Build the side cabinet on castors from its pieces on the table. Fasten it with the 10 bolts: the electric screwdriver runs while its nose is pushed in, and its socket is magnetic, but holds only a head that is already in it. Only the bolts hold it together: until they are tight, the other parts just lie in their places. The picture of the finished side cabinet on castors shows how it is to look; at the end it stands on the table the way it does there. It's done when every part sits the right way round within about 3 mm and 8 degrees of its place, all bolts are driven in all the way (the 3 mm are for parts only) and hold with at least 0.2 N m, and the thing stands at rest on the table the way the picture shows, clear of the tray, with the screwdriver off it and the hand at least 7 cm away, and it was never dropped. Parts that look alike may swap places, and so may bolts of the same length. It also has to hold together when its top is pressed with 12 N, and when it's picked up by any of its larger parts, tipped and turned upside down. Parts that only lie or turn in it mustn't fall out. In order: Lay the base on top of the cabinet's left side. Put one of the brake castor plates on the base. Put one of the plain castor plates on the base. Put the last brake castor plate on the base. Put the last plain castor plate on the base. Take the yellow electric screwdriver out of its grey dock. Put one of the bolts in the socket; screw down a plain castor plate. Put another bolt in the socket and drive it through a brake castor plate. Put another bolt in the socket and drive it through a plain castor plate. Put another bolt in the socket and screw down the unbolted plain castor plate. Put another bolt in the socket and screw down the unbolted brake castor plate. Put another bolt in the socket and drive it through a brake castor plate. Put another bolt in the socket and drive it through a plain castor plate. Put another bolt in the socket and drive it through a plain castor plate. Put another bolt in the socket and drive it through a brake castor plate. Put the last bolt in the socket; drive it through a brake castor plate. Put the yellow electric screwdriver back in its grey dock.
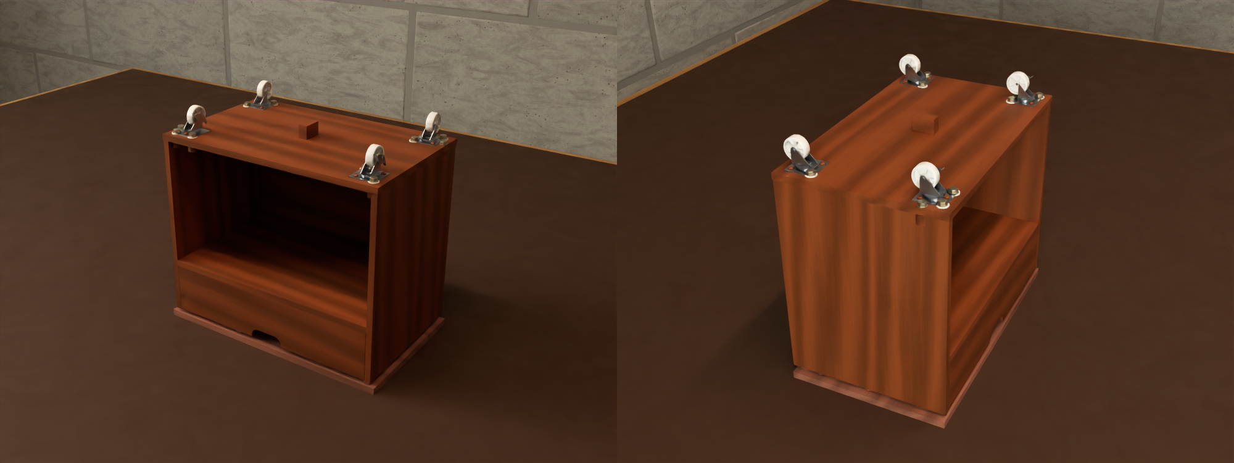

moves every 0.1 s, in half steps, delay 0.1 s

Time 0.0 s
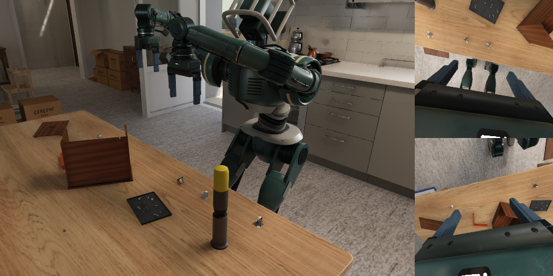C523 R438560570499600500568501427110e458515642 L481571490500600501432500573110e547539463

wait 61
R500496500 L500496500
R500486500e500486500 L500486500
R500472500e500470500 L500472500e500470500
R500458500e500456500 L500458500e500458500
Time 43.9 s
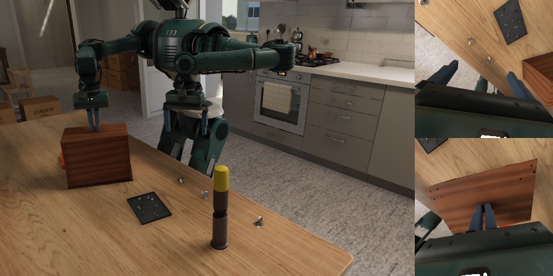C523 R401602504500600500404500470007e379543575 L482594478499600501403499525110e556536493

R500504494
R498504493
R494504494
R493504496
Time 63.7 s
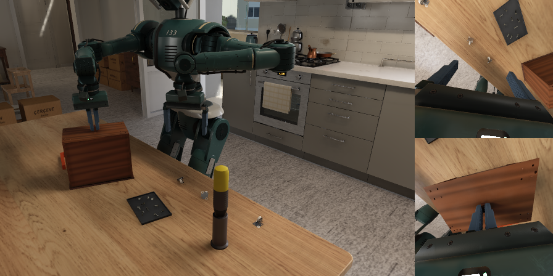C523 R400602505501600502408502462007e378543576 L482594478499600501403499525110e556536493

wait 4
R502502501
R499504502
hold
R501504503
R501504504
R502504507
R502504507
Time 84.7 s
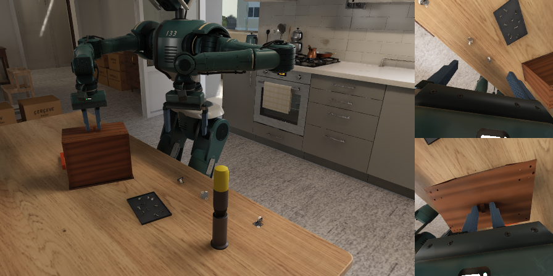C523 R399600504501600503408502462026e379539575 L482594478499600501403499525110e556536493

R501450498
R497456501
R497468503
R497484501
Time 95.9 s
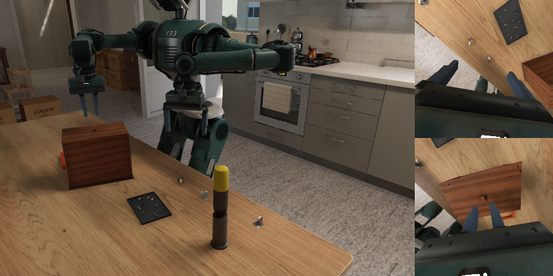C523 R399588504501600503408502462026e378533575 L482594478499600501403499525110e556536493

R487500515499502502500 L513508487500496500460
R473502529499504502500 L527516475500490500460
R455504546500508500500 L546526458500484500460
R441506563500510500500 L561536444500478500460
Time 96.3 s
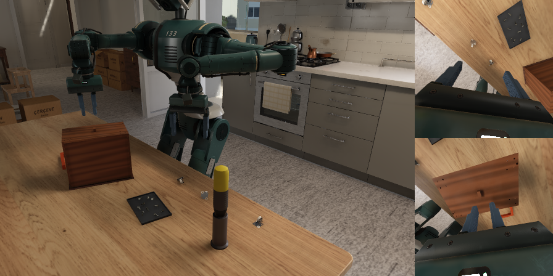C523 R395589509500600502407501464026e375532578 L486597474499600501402499520088e558537494

R434506573500512500500 L568540441500476500461
R430506576500512500500 L573542440498476499500
R430506578500512500500 L571544439498474499500
R432506578500512500500 L569546439500474500500
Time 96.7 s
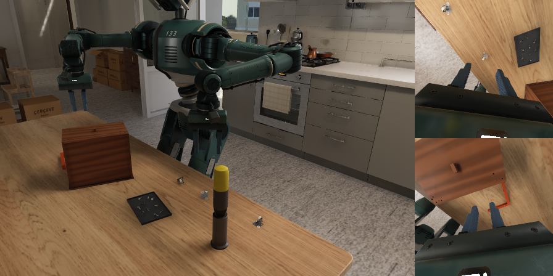C523 R380590525500600501404501472026e362533594 L502606461499600501400499502052e564538500

R434508577500512500500 L569546439500476500500
R434510577499512502500 L568544436498476499500
R434508577499512502500 L568544436498474499500
R435504575500512500500 L568548436500474500500
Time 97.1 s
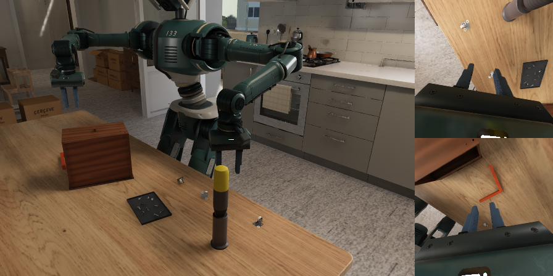C523 R365592542499600500402500481026e353534613 L517616447499600501402499482044e564538501

R434506573500512500500 L565552437500476500500
R434508573500512500500 L562556441498476499500
R435508575502512501500 L558558446498476499500
R441506571500512500500e500496570 L552556452498478499500
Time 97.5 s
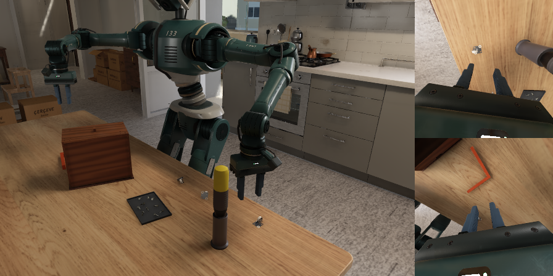C523 R351593558500600500400500490026e350535632 L531628434499600501407499464044e559538496

R457506553500508500500 L534548467498482499500e458506467
R473502531500504500500 L516536482498488499500
R487502515 L505520491
R494502504502502501500
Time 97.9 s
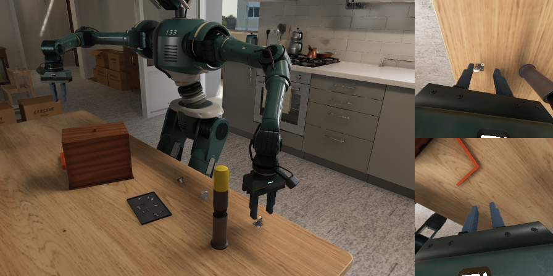C523 R342594569500600500400500496026e350534643 L538637427499600500412499453044e551539489

hold
R501498498
hold
hold
hold
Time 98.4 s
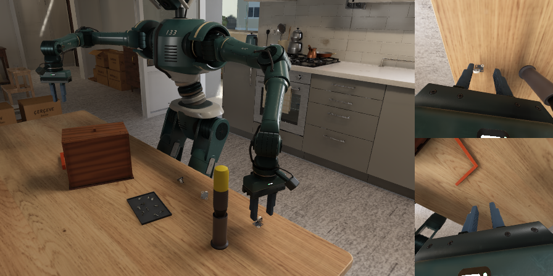C523 R342594569499600500400499496026e350534643 L538637427499600500412499453044e550539488

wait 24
L502500501500498500484
L508502501500488500500
L515504499502474501500
L527504494502454501500
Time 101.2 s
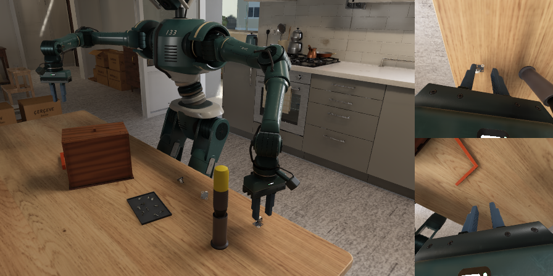C523 R342594569499600500400499496026e350534643 L538638427499600500413499450029e550539488

L535502489500436500500
L540502486500426500500
L539504484500424500500
L525504494500426500500
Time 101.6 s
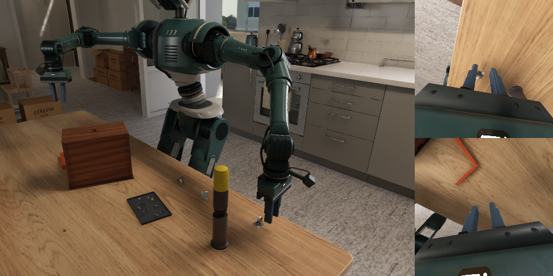C523 R342594569499600500400499496026e350534643 L546638425499600500444499417028e549541487

L504504508500426500500
L485502518500424500500
L471502524501424498500
L468504527501426498500
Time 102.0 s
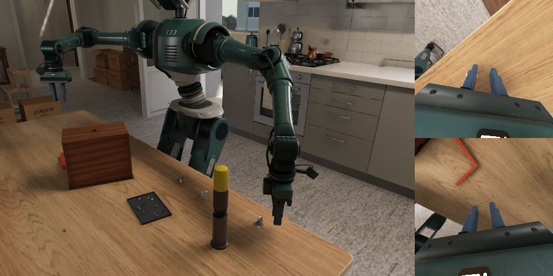C523 R342594569499600500400499496026e350534643 L548639426499600500498500400028e550541488

L466506527498426499500
L471506524500430500500
L475508519500438500500
L484516511500458500500
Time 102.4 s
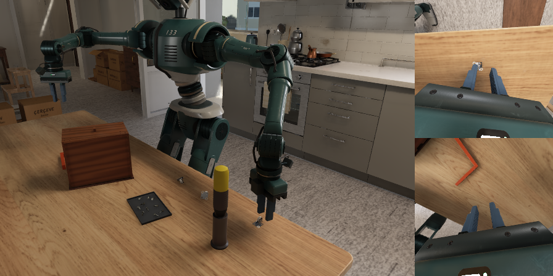C523 R342594569499600500400499496026e350534643 L541640432501600500550499414028e553539490

L491522508500480500500
L497524503
L500524500500500500472
L501516498500500500500
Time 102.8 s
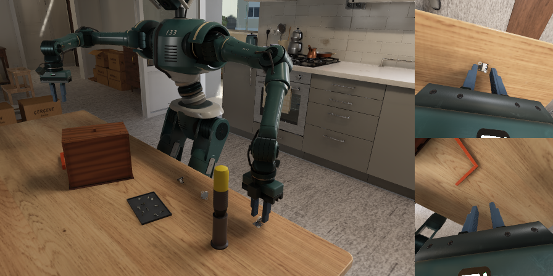C523 R342594569499600500400499496026e350534643 L538644434501600500567499425028e551540489

L501506498
hold
hold
hold
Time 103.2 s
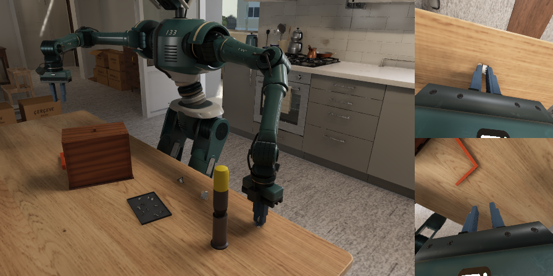C523 R342594569499600500400499496026e350534643 L538646434501600500567499425010e550541488

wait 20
L499490502
L499472502500502500500
L497446501500510500500
L497422501500516500500
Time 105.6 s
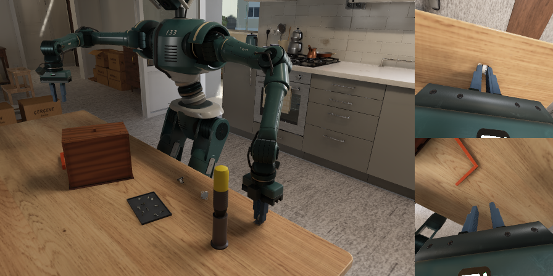C523 R342594569499600500400499496026e350534643 L538644434501600500566499425010e552540490

L494408504500522500500e547488541
L488400511502526501500
L483398513502526501500
L475396513502526501500
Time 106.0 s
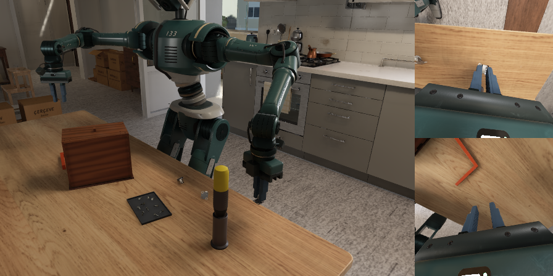C523 R342594569499600501400499496026e350534643 L537625435501600499553499415010e562537498

L465404516500528500500e516502520
L456414519500528500500
L444424523502528501500
L427432528502528501500
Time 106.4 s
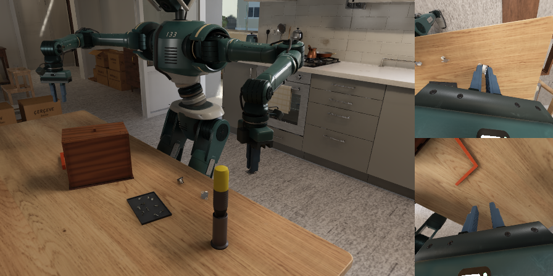C523 R342594569499600501400499496026e350535643 L530603439501600499535499406010e566536503

L415448535502526501500
L407464539502526501500
L403480539502528501500
L401492537500528500500
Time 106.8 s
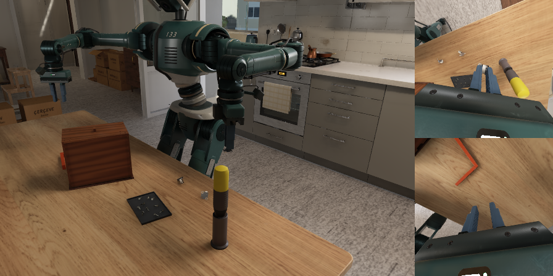C523 R342594569499600500400499496026e350535643 L512591446500600499515499401010e564536500

L404498535500526500500
L408500537502526501500e458494461
L407498539502526501500
L403498539500526500500e442490458
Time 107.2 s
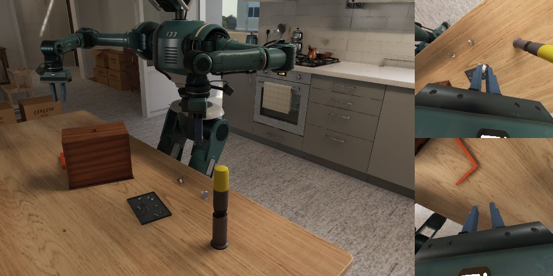C523 R342594569499600500400499496026e350534643 L491590454501600500495500400010e555536492

Re501504503 L399498542500526500500
L403498546499528502500e433492461
R502500501500500500500e501506503 L405496544499528502500
R500498500 L402492541499526502500e419482465
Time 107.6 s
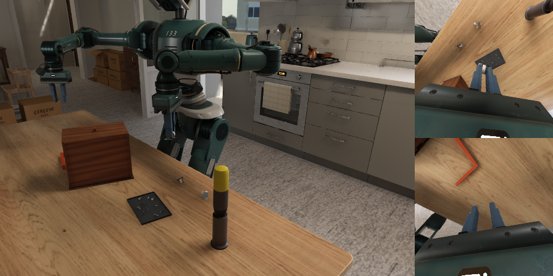C523 R342594569499600501400499496026e350534643 L470590463501600500474500403010e541535483

Re501508503 L403496539502526501500
L399494536500526500500e408486473
L403500539500526500500
L403498539499528502500
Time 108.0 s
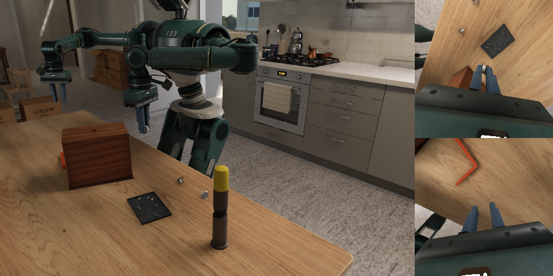C523 R342594569499600500400499496026e350534643 L448589472501600499455500411010e522534476

L406502540500528500500
L403498539500526500500
L400498540499526502500e401494507
Re499508502 L401498543499526502500
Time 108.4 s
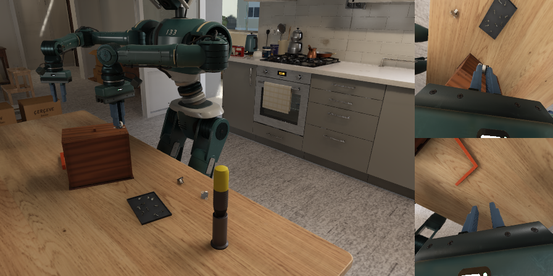C523 R342594569499600500400499496026e350533643 L427588480501600499438500422010e500533474

L403498544499526502500
L403500544500528500500
L403502544500528500500
L403504544499526502500
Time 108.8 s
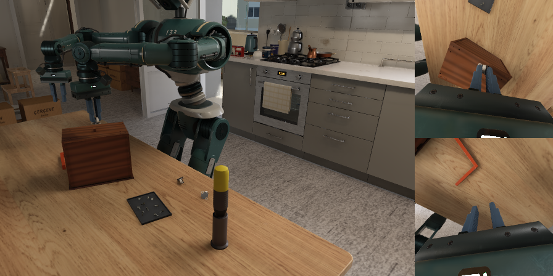C523 R342594569499600500400499496026e350534643 L405588490501600499423500436010e478532479

L403508539501526503500
L404514535499526502500
L421524528499522502500
L446532516499516502500
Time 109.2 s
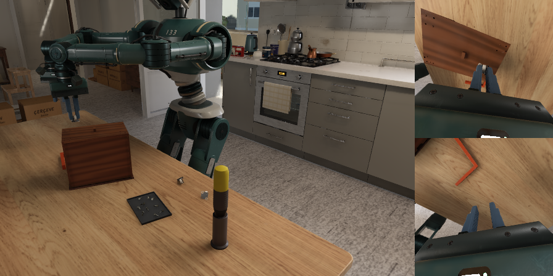C523 R342594569499600500400499496026e350534643 L383590499500600500412500453010e457534490

L473532506499510502500
L491526501
L500516500500502500500
hold
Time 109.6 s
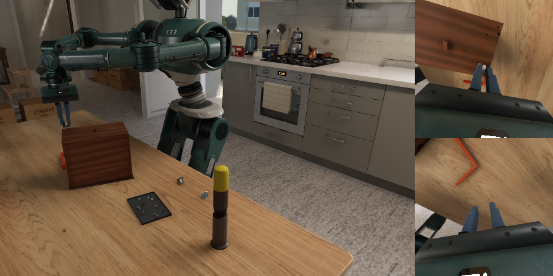C523 R342594569499600500400499496026e350534643 L376596501500600499408500461010e450537497

hold
hold
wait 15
L497502508500502500500
L494506513
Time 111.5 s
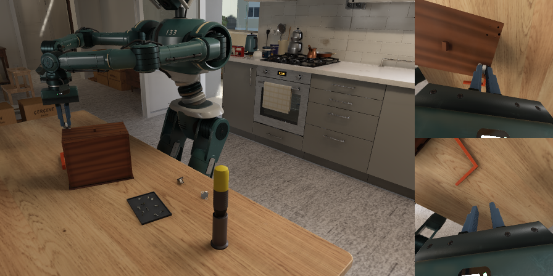C523 R342594569499600500400499496026e350534643 L376597502500600500408500461010e450538497

L491508516500502500500
L491510514
L497510509
L498510506
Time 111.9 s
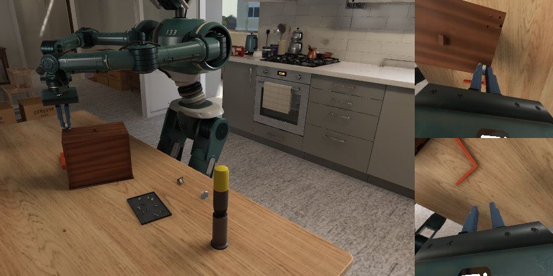C523 R342594569499600500400499496026e350534643 L374599505500600500407500462010e449538498

L499508502
L500506500
L500504500
L499504502
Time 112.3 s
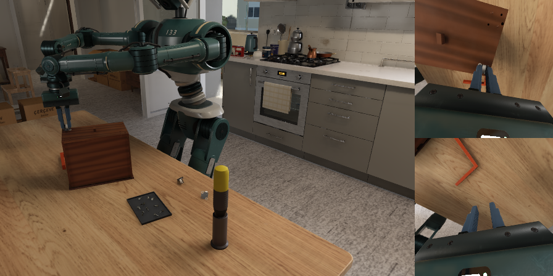C523 R342594569499600500400499496026e350534643 L374600505500600500407500462010e448539499

R500500500 L500506500
hold
L503504499
L503504497
L501504496
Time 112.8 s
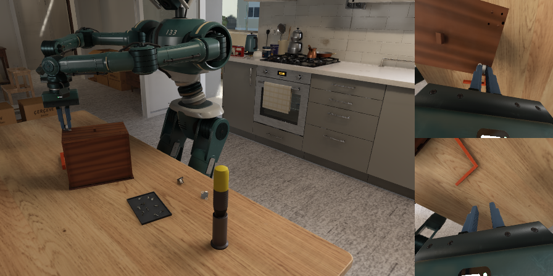C523 R342594569499600500400499496026e350534643 L374601505500600500407500462010e448539499

L499506497
hold
L500506500
hold
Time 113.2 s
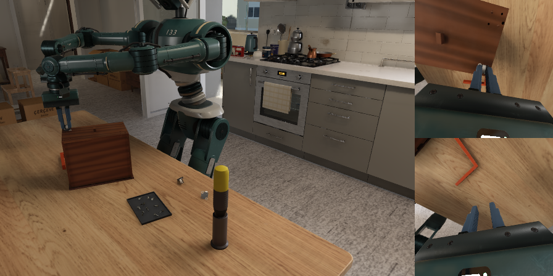C523 R342594569499600500400499496026e350534643 L374601505500600500407500463010e448540499

hold
hold
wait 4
L500506500500500500514
hold
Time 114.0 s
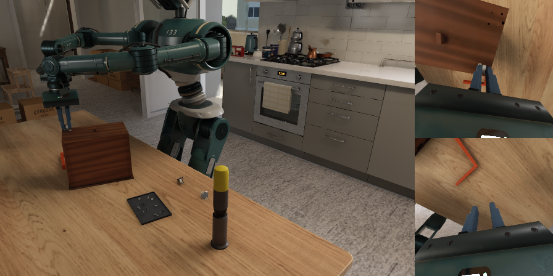C523 R342594569499600500400499496026e350534643 L374601505500600500407500463010e448539499

hold
hold
L500498500
L500490500
L500482500
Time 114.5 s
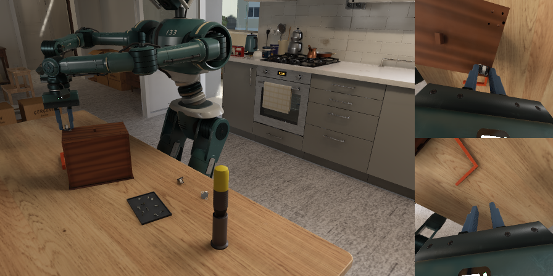C523 R342594569499600500400499496026e350534643 L374602505500600499407500463024e448540499

L501472498
L499466496
L501470492
L503480491
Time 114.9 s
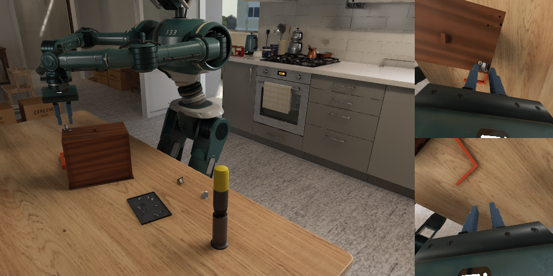C523 R342594569499600500400499496026e350534643 L374596505500600499407500462024e448537499

L504490493
hold
hold
hold
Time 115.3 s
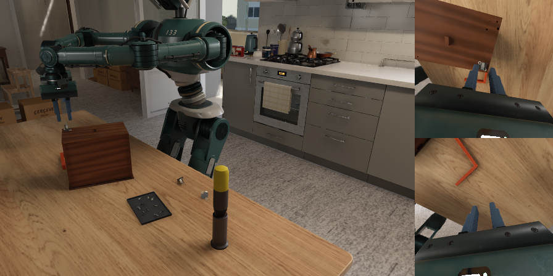C523 R342594569499600500400499496026e350534643 L375593504500600500407500463024e449536498

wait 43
L501496498
L501488498
L501476498
L503462499
